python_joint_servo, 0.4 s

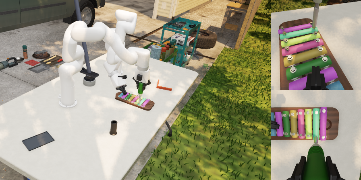R joints 0 7 29 118 5 53 -66, 489 -70 187, -1 15 -99, 100 4 -1, 35. L joints 40 11 24 152 -122 48 159, 331 -3 49, 78 -26 -56, -31 -95 1, 0. Camera 1058 -1475 1010, -35 80 -49, 88 46 12
right.servo_j([0.005, 0.125, 0.507, 2.052, 0.095, 0.926, -1.158])
right.gripper.move(0.035)
left.servo_j([0.703, 0.191, 0.416, 2.648, -2.125, 0.833, 2.770])
left.gripper.move(0.000)

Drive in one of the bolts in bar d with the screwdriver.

right.servo_j([-0.018, 0.109, 0.504, 2.097, 0.153, 0.880, -1.222])
right.gripper.move(0.026)
left.servo_j([0.701, 0.201, 0.413, 2.649, -2.128, 0.831, 2.770])
left.gripper.move(0.001)
